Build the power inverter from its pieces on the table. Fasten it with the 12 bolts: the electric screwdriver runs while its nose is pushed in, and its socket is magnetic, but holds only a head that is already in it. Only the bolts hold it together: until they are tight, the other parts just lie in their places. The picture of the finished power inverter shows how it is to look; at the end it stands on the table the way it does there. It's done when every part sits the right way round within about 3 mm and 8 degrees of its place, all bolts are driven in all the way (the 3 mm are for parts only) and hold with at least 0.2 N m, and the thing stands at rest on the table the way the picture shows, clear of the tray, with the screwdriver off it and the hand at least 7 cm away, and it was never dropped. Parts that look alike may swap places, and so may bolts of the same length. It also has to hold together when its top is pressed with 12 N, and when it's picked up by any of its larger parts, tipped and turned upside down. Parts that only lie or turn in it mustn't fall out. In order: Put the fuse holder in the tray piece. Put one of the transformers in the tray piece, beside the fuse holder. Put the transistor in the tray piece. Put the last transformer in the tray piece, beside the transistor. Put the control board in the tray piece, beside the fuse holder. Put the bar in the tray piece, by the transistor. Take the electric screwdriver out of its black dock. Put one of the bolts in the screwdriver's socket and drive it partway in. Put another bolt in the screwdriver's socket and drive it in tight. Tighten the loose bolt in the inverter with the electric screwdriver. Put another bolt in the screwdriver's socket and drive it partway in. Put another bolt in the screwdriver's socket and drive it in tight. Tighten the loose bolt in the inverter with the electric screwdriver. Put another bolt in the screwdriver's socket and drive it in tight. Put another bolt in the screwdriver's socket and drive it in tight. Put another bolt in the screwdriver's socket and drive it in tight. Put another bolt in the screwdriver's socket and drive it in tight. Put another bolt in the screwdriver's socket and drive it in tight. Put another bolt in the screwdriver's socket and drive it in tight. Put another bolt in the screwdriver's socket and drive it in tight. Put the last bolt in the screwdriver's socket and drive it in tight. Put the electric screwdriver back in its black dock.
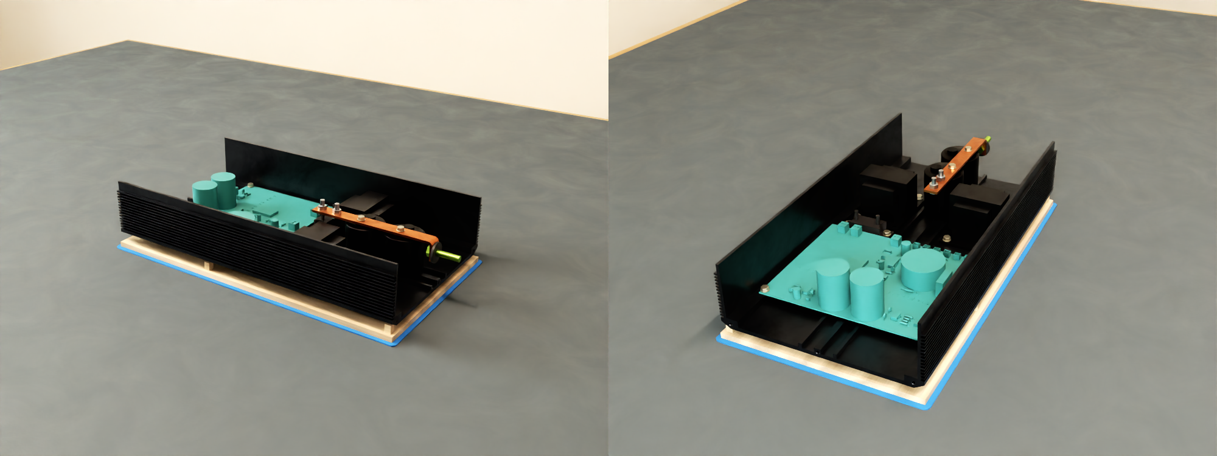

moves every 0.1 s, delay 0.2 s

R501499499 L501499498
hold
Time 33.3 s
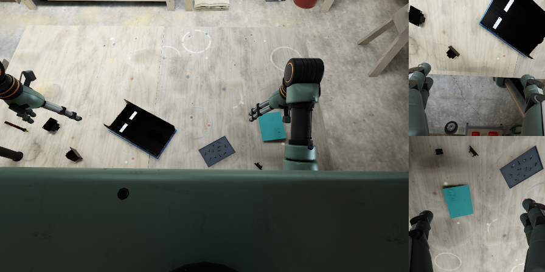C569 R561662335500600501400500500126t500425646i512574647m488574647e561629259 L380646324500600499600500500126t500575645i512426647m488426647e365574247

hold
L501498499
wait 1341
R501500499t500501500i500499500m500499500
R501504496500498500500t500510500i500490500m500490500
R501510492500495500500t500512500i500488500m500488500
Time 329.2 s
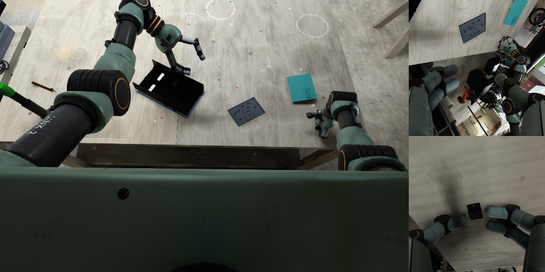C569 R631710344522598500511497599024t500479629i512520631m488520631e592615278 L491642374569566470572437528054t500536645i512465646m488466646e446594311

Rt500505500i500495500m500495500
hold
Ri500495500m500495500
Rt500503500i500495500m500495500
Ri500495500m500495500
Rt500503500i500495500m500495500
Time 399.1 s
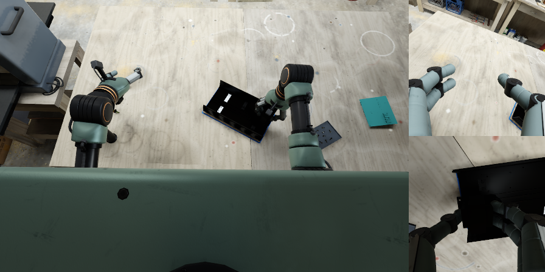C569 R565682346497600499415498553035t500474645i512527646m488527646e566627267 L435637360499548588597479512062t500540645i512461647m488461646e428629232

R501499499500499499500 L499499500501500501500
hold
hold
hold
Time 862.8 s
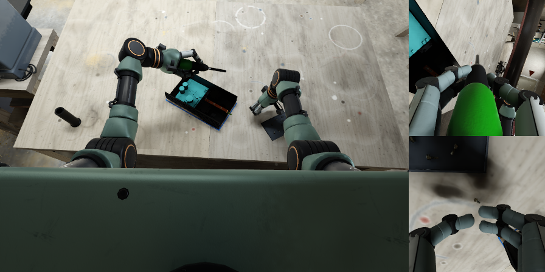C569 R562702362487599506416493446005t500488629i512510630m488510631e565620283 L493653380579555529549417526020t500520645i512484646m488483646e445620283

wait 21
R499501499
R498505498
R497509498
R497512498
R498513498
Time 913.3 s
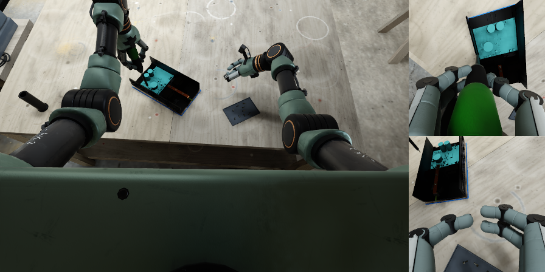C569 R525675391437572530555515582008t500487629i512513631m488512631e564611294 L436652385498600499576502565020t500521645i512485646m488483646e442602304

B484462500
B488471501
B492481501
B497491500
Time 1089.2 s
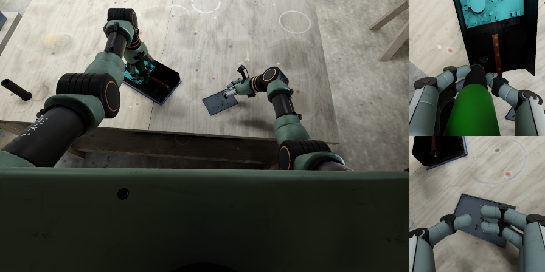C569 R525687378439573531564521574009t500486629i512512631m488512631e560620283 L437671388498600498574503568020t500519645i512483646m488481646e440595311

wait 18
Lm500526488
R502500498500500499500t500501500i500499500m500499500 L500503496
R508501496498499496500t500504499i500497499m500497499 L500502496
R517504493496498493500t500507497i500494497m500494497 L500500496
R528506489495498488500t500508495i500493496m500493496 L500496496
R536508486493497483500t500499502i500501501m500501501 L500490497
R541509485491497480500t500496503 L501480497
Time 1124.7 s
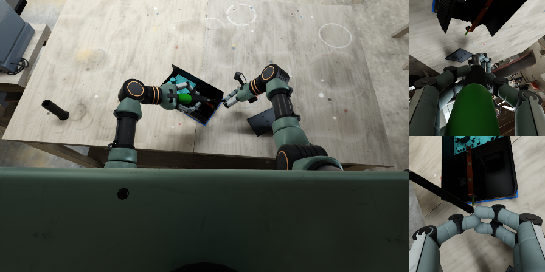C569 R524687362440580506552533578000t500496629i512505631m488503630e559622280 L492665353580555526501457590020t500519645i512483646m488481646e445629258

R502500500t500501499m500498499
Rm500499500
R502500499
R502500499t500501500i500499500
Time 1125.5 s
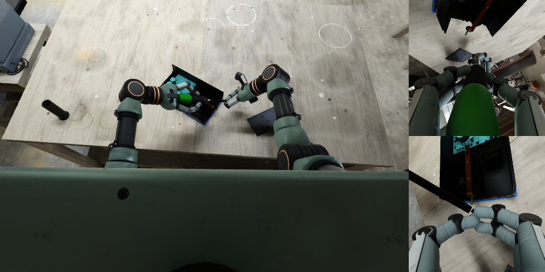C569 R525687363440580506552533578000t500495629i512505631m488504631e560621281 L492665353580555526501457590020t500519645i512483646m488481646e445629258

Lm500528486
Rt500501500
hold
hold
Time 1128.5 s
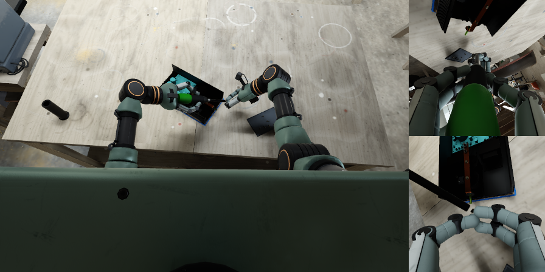C569 R525688363440580506552533579000t500495629i512504631m488503631e560621281 L492665353580555526501457590020t500519645i512483646m488481646e445629258

R510505502
R515509504
R516511505
R514508504m500498499
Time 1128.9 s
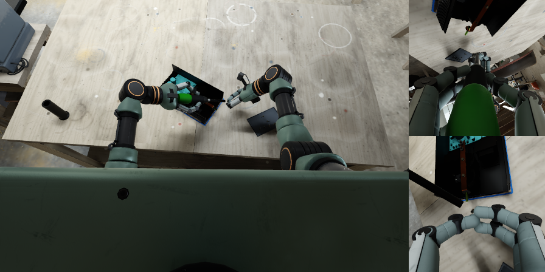C569 R529690364440580506552533579000t500495629i512504631m488503630e562620284 L492665353580555526501457590020t500519645i512483646m488481646e445629258

R507504501
hold
hold
R500498498
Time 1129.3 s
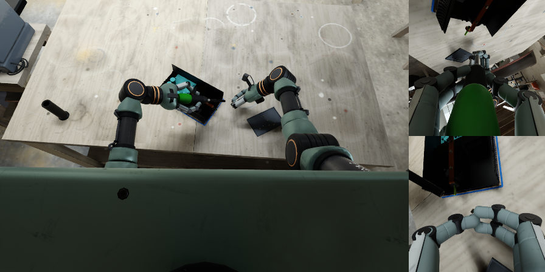C569 R532693365440580506552533579000t500495629i512504631m488503630e564618286 L492665353580555526501457590020t500519645i512483646m488481646e445629258

hold
hold
hold
hold
hold
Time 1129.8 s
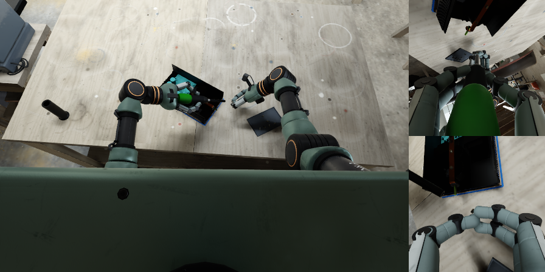C569 R532693365440580506552533579000t500495629i512504631m488503630e564618286 L492665353580555526501457590020t500519645i512483646m488481646e445629258

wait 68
R498498498
R495496497501499501500
R491492496501498502500 L500498499501501500500
R487489495502497502500
R486489494502497502500
R488491494501497502500
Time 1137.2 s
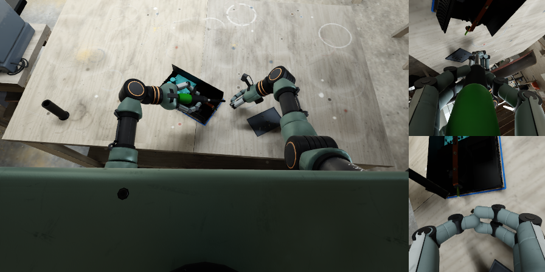C569 R530691365439579506550533580000t500495629i512504631m488503630e563620284 L492665353580554525502456590020t500519645i512483646m488481646e445629258

R492493497
R495495498
R498497498
hold
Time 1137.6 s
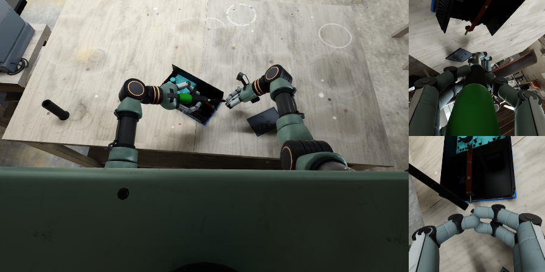C569 R525688363437578505547533582000t500495629i512504631m488503630e561620283 L493665353580554525502456590020t500519645i512483646m488481646e445629258

hold
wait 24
R498498498
hold
R498498498
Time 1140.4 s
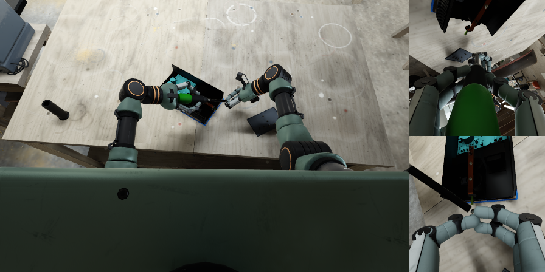C569 R525687363437577505547533582000t500495629i512504631m488503630e561621282 L492665353580554525502456590020t500519645i512483646m488481646e445629258

R498498498 L500498499503502501500
L500498499509506503500
R499499498 L500498499514509505500
R498499498 L500498499516510505500
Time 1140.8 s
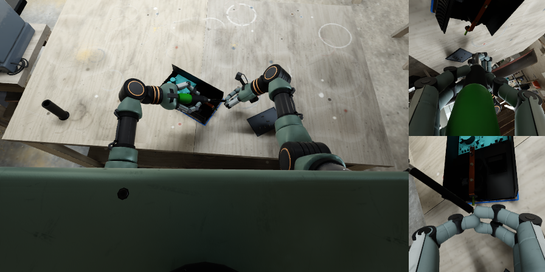C569 R524687363437578505547533582000t500495629i512505631m488503630e560621282 L492665353580555525504453588020t500519645i512483646m488481646e445629258

L500498499515510505500
L500498499515510505500
R500498498 L501498499516510505500
R500497499 L501498498516510505500
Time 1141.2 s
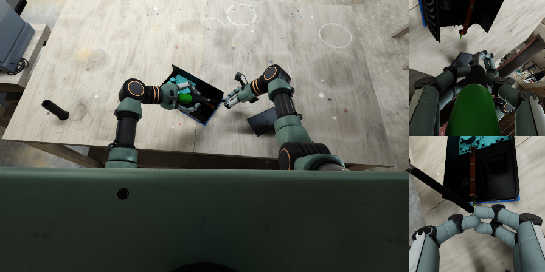C569 R524687362437577505547533582000t500496629i512505630m488503630e560621282 L492665353579555526521436574020t500519645i512483646m488481646e445629258

R500497499 L501498498515510505500
R500497499t500502499i500498499m500499499 L500498499515510505500
R500497499i500497499m500498499 L500498499516510505500
L501499499515510505500
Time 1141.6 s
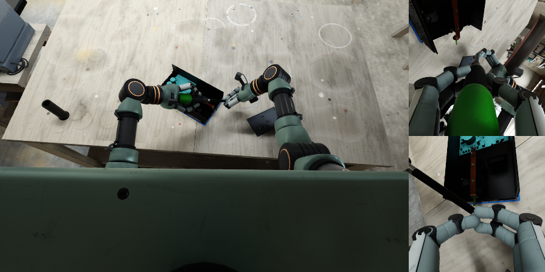C569 R524686362437577505547533582000t500496629i512505630m488503630e560621282 L492665353579555526536423553020t500519645i512483646m488481646e446630257

R499498499 L501499498515510505500
L501499498515510505500
R498498499 L500499498515510505500
L500499499515510505500
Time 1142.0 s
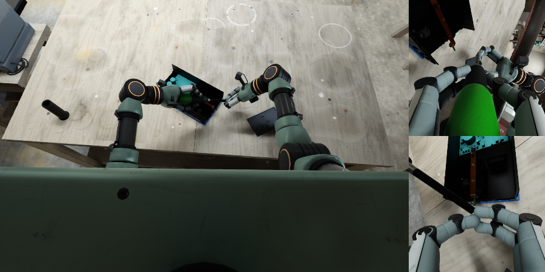C569 R524686362437578505547533582000t500496629i512505631m488503630e560621281 L493665353579555527549417527020t500519645i512483646m488481646e446630257

R498499498 L501499499512508504500
L501499499507505502500
L501499499502501501500
R498498499
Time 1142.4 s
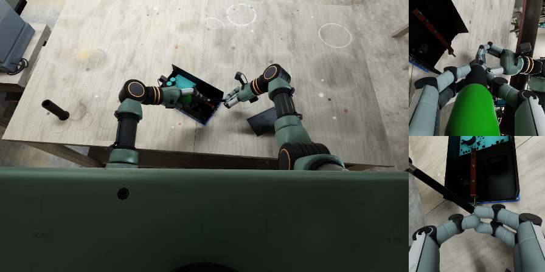C569 R524686362437578505547533582000t500496629i512505631m488503630e560621281 L492665353579555528556417504020t500519645i512483646m488481646e446630257

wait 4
R499498499
R500499499t500501499i500498499m500498499
R501500499m500499499
R502500499
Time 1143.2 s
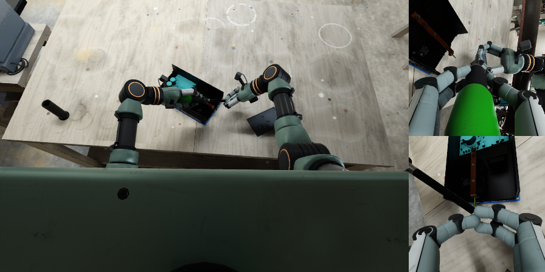C569 R523686362437577505547533582000t500496629i512505631m488503630e560621282 L492665353579555528557418503020t500519645i512483646m488481646e446630257

R502500499i500499499
R502500500t500501500m500499500
hold
hold
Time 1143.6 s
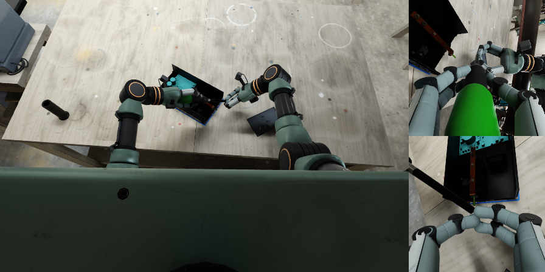C569 R524687363437577505547533582000t500495629i512505631m488504630e561621282 L493665353579555528557418504020t500519645i512483646m488481646e446630257

Rt500500499
hold
hold
Rt500501500i500499500
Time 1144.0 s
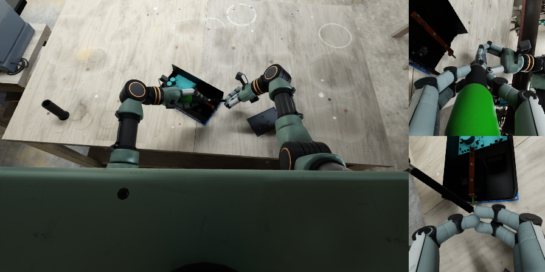C569 R524687363437577505547533582000t500495629i512505631m488504631e561621282 L493665353579555528557418504020t500519645i512483646m488481646e446630257

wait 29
Li500526488
hold
hold
hold
hold
hold
R500500499t500500499i500500499m500501500 L498497498
Rt500496500i500504500m500504500 L497496498
Rt500493500i500507500m500508500 L493492498
Rt500493500i500507500m500508499 L488488498500501502500
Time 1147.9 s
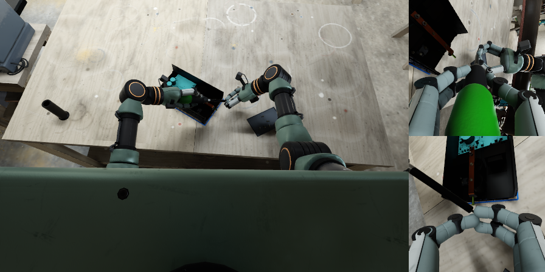C569 R524687363437577505547533582000t500494629i512505631m488504631e561621282 L492665353579555528557418504020t500519645i512483646m488481646e446630256

Rt500495500i500505500m500506500 L481483503499502506500
Rm500503500 L474476512498503511500
L467473519497503516500
R500499499 L464474523497503520500
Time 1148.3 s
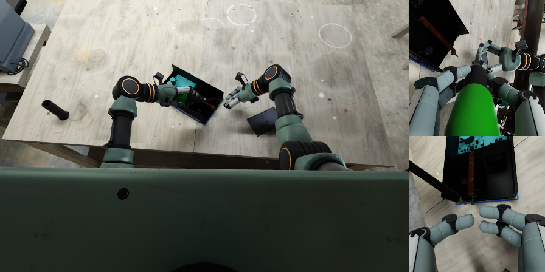C569 R524687363437577505547533582007t500487629i512512631m488512630e561621283 L486659354575561526562421504020t500519645i512483646m488481646e441629261

L462476526496504522500
L461479527495503523500
L461485526494502523500
L462489526494501523500
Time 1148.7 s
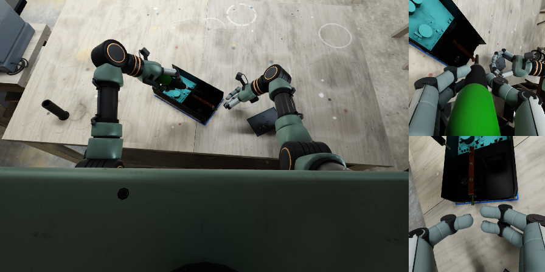C569 R524687363437578505547533582009t500487629i512512631m488513631e561621282 L469650365555581518582443504020t500519645i512483646m488481646e437622279

L461494527494500524500
L462502526493499523500
L463507525493499521500
L467510524494498519500
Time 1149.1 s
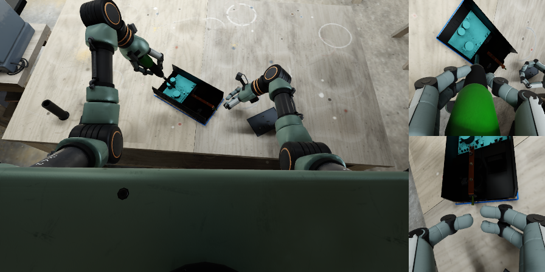C569 R524687363437578505547533582009t500487629i512512631m488513631e561621282 L451647376525597509597475507020t500519645i512484646m488481646e438612296

L475509518496498515500
L485506510498499509500
L493503504499500505500
hold
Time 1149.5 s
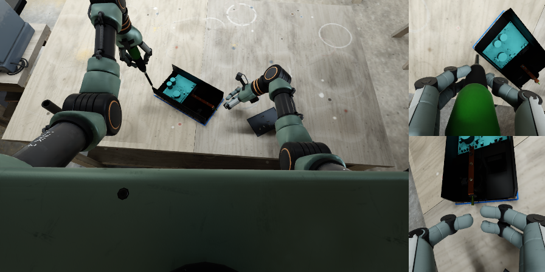C569 R524687362437578505547533582009t500487629i512512631m488513631e561621281 L438652385501600500599499511020t500519645i512484646m488481646e439602305

hold
hold
hold
hold
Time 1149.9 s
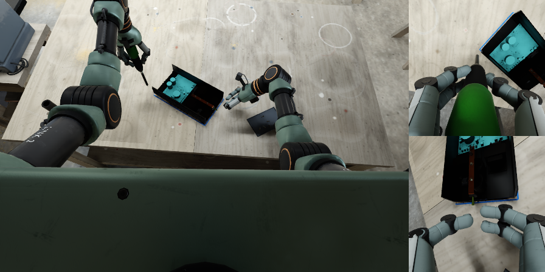C569 R524687362437577505547533582009t500487629i512512631m488513631e561621282 L437652386498600499599502511020t500519645i512484646m488481646e439601306

B499495500
B496484500
B493470501
B490457501
B488448500
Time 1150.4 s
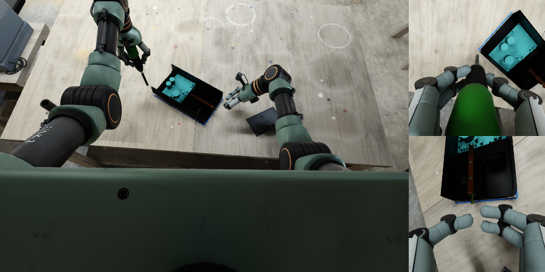C569 R526687362438578505547533582009t500487629i512512631m488513631e566621280 L438653386499600499599502511020t500519645i512484646m488481646e444601305

B487443500
B487442500
Li500525488 B488447501
B490456501
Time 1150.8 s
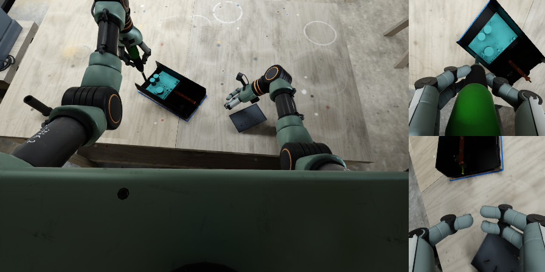C569 R524687362437577505547533582009t500487629i512512631m488513631e564621281 L437652386498600500599502511020t500519645i512484646m488481646e442601305

B493467500
B496479500
hold
hold
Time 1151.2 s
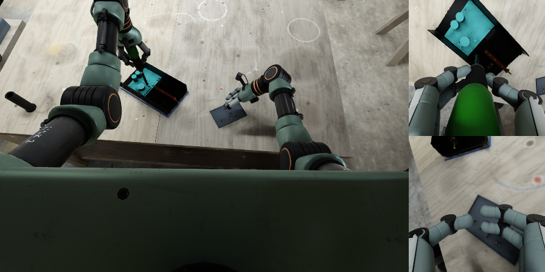C569 R523687363437577505547533582009t500487629i512512631m488513631e560621282 L436652386497600500599503511020t500519645i512484646m488481646e438601307

hold
hold
hold
hold
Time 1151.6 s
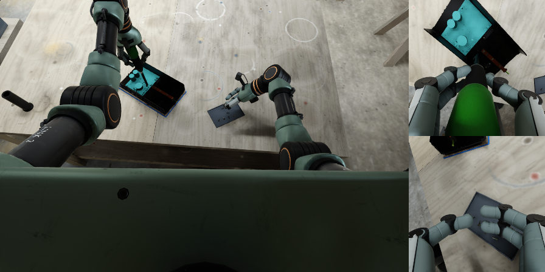C569 R525687362437578505547533582009t500487629i512512631m488513631e562621281 L437653386498600499599502511020t500519645i512484646m488481646e440601306

hold
hold
hold
hold
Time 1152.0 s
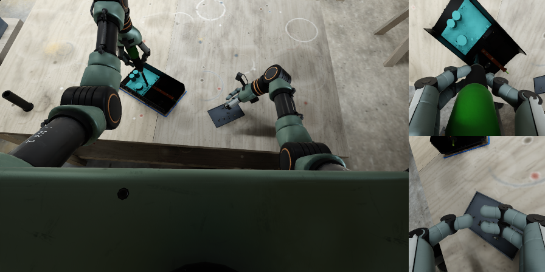C569 R524687362437577505547533582009t500487629i512512631m488513631e560621282 L437652386498600499599502511020t500519645i512484646m488481646e439601306

hold
hold
hold
hold
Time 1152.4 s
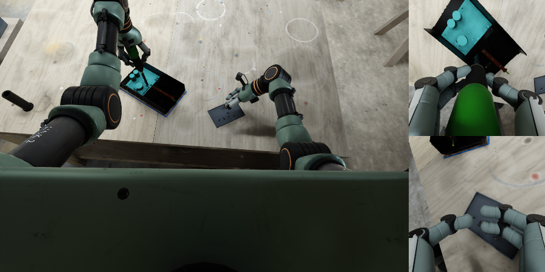C569 R524687362437578505547533582009t500487629i512512631m488513631e561621282 L437653386498600499599502511020t500519645i512484646m488481646e440601306

hold
hold
hold
hold
hold
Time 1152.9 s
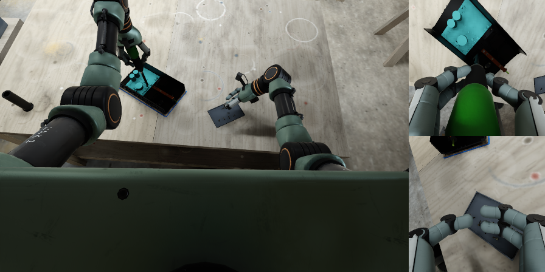C569 R524687362437577505547533582009t500487629i512512631m488513631e561621282 L437653386498600499599502511020t500519645i512484646m488481646e440601306

hold
hold
hold
hold
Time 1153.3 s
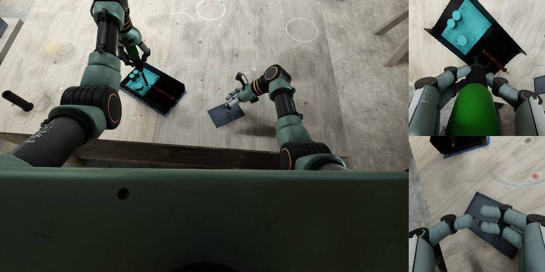C569 R524687362437577505547533582009t500487629i512512631m488513631e561621282 L437653386498600499599502511020t500519645i512484646m488481646e440601306

hold
hold
hold
hold
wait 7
